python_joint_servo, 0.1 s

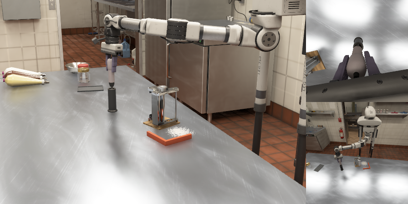R joints 12 96 93 53 89 91 95, 786 -415 210, 8 3 -100, 34 -94 0, 35. Torso joints 663. Base. Camera 1286 1444 648, -34 -89 -30, -93 36 -1
arm.servo_j([0.217, 1.675, 1.620, 0.917, 1.550, 1.591, 1.660])
arm.gripper.move(0.035)
torso.move(0.663)
base.move(0.000, 0.000, 0.000)

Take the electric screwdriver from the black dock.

arm.servo_j([0.221, 1.713, 1.603, 0.904, 1.531, 1.629, 1.669])
arm.gripper.move(0.025)
